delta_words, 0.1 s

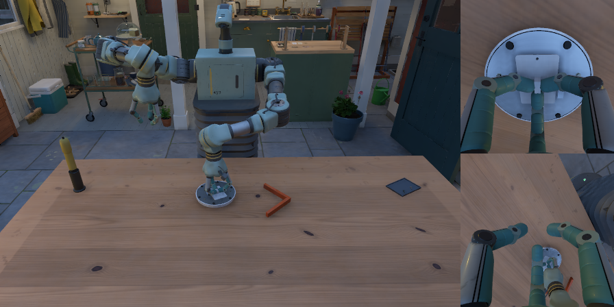R -315 485 1077, -15 97 18, 89 5 44, 32, tips 0 -24 147, 21 12 147, -21 12 147. L -63 761 986, 4 100 -7, -57 -4 -82, 7, tips 0 13 132, 10 -6 133, -10 -5 132. Base. Camera 1545, -1 51 86, 100 1 0

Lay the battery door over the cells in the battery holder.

R right 0 tipaway 0 open 1t500500500i500500500m500500500 L left 2 down 3 near 1 tipaway 0 close 7t500497498i496505496m500501500 B500500500
